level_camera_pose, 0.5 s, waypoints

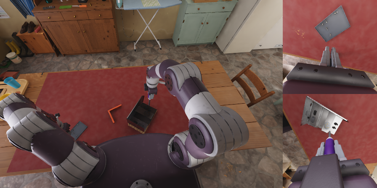R 63 690 433, -1 100 0, -13 0 99, 31. L -519 881 226, 2 100 -7, 98 0 22, 8. Base. Camera 1779, 0 84 54, 100 0 0
R516673358499600500487500599031 L370720306502600493598500522008 B500500500

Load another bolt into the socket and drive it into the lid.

R516690358499600500488500599021 L370738306502600493598500522009
